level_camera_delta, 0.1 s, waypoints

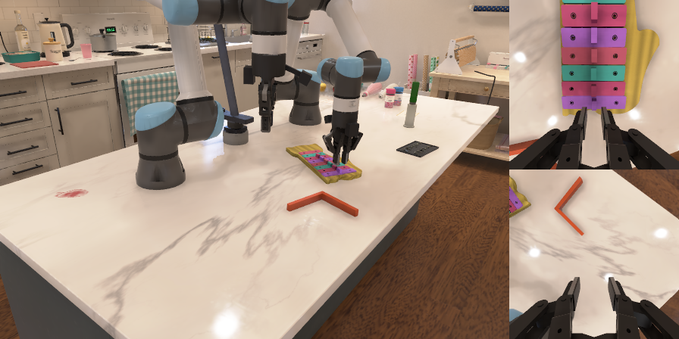R 31 255 889, 0 100 0, -15 0 -99, 42. L 271 445 1144, 0 100 0, 93 0 37, 21. Camera 516, 0 39 92, 100 -1 0

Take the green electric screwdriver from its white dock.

R501501500501500500500 L504458511500500500504
